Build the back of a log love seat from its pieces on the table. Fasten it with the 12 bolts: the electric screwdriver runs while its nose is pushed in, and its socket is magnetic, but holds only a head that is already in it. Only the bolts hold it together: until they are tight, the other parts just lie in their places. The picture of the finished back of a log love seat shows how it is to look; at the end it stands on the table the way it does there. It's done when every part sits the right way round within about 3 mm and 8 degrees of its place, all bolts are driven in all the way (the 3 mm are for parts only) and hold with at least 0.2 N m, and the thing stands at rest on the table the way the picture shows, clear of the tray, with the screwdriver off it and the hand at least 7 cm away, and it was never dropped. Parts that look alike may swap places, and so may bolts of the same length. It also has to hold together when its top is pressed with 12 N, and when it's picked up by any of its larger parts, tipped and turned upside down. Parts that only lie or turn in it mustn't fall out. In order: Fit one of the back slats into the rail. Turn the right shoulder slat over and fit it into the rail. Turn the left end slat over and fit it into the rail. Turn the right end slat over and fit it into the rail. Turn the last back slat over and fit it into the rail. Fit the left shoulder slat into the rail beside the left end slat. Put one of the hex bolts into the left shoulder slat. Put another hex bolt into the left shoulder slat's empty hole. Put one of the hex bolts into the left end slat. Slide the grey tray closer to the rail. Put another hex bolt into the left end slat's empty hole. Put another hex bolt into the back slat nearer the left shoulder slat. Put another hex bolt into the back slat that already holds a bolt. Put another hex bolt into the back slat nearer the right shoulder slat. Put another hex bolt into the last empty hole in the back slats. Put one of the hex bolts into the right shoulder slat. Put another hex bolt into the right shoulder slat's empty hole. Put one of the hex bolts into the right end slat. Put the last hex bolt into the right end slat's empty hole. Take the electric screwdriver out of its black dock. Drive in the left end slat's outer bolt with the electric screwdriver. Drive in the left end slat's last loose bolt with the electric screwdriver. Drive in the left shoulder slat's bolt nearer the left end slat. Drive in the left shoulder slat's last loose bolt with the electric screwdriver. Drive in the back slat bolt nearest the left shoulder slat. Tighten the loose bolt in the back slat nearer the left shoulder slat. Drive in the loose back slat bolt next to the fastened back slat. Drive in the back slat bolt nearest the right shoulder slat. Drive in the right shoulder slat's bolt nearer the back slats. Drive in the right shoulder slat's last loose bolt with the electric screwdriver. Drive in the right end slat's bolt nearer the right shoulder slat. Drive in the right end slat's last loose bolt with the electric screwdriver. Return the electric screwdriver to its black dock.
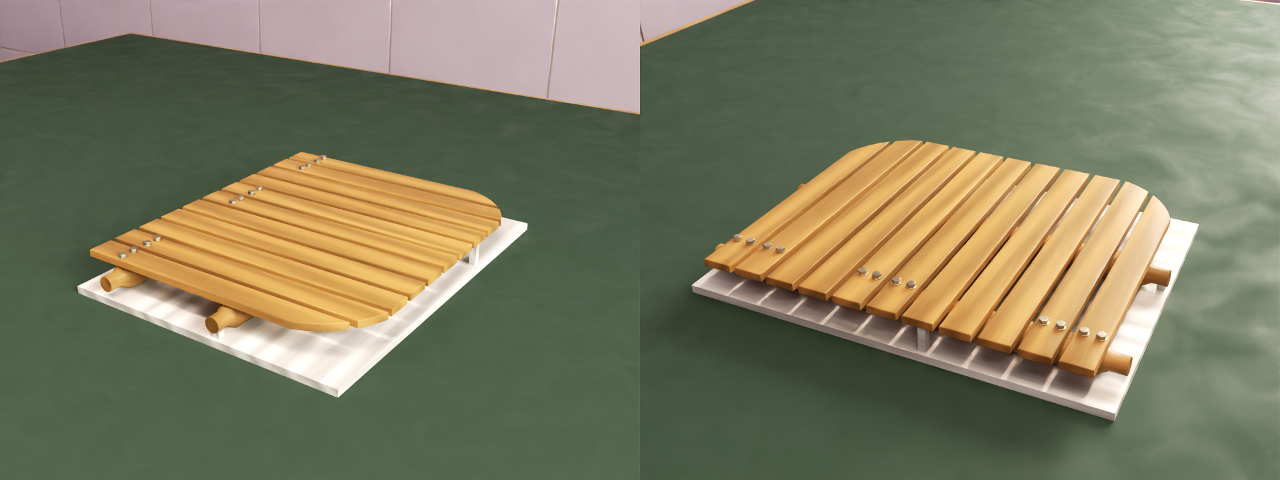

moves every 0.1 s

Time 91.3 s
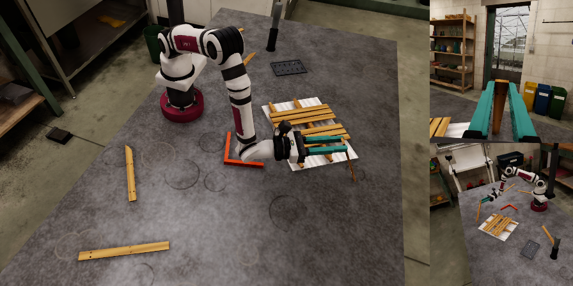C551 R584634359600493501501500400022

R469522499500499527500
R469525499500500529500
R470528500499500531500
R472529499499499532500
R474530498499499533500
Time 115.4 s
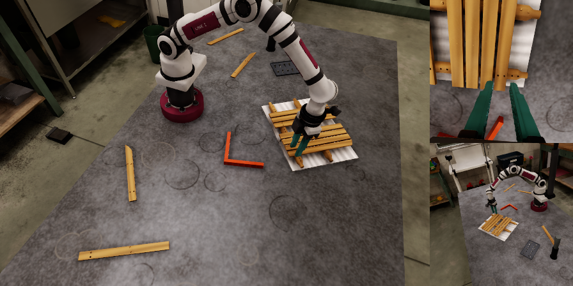C551 R566669380496600499524500403027

R485486481501493500505
R477490474501489500500
R470495468501486500504
R464499465501485501500
R461501464501484501500
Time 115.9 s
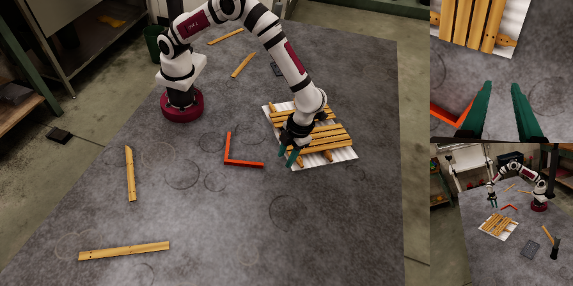C551 R552665365497600500544501410032

R459502466501484500500
R458501467501484500503
R456501469500483501500
R454501472500483501500
R452501474501483500500
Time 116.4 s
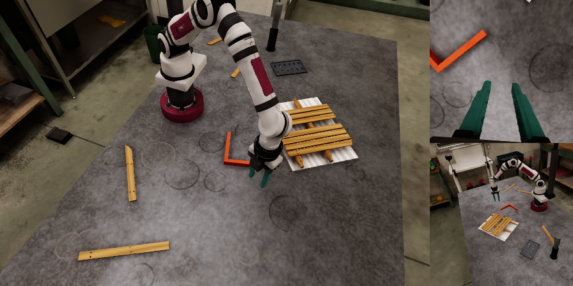C551 R529666348498600501569502428034

R451500476500483500503
R450500479500483500500
R449500482500483501500
R448501485500483501500
R447502488500483501503
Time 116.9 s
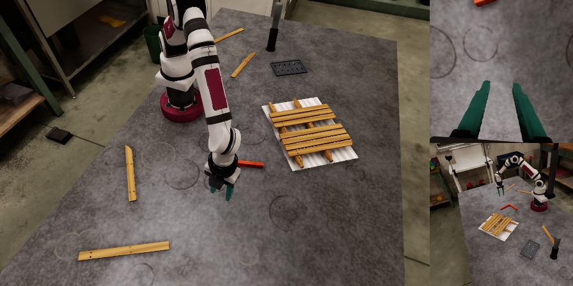C551 R502666337499600501589501454037

R447502491500483500500
R447501493500483500500
R447501497500483501500
R447502500500483501500
R446502503500483501500
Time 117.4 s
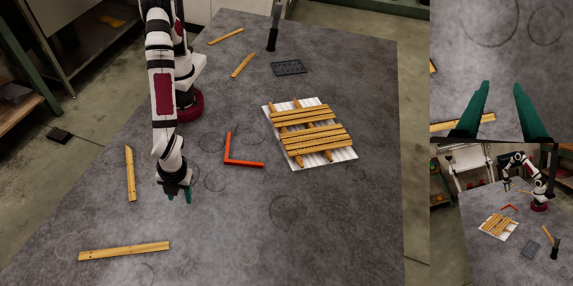C551 R473666335500600501599500484040

R445501505500482501500
R447501508500482501500
R449502511500483501500
R455501512500485501500
R462501511500488501500
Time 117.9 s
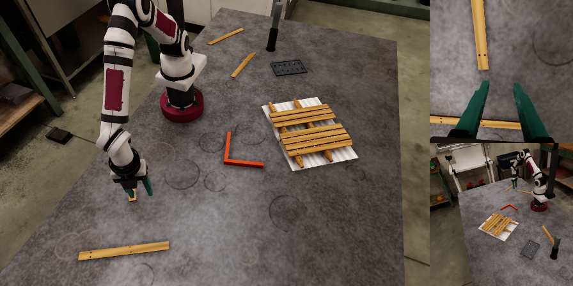C551 R446667340501600500599499516040

R472500509500491501500
R482500506500494501500
R491500503500497501500
hold
hold
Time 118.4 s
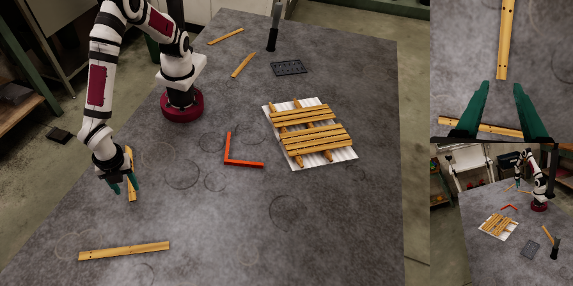C551 R437667343500600500597500526040

hold
R500500500
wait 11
R500501500
R500504500
R500509499500500500503
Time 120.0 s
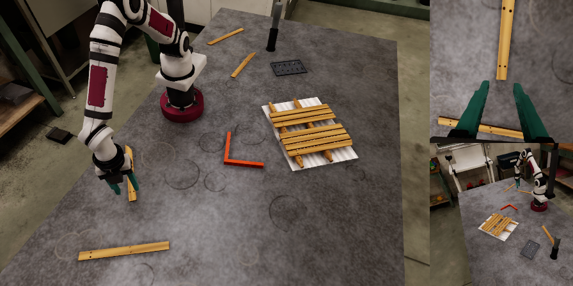C551 R437668343500600500597500525040

R500516498
R500520499500499500497
R500522499
R501521499500500500497
R501517500
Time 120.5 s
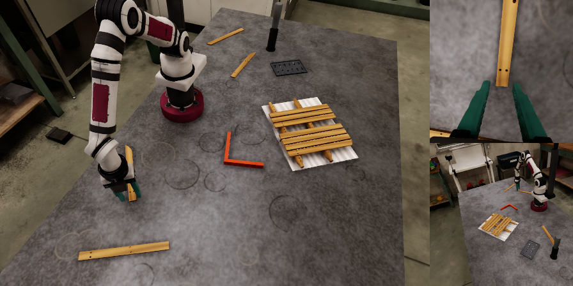C551 R437678342500600501597500526038

R501511500499500500497
R501507500
R501504500500500500497
R500501500
hold
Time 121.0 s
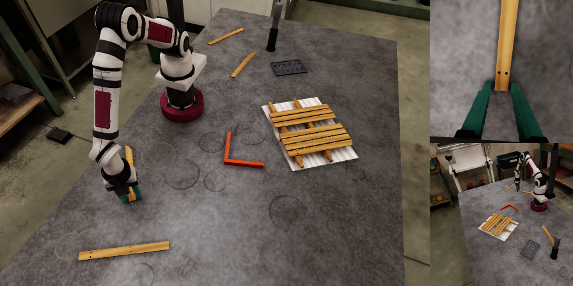C551 R437682342500600500597500526032

R500501500500500500497
hold
R501501500500500500497
hold
R500501500500500500497
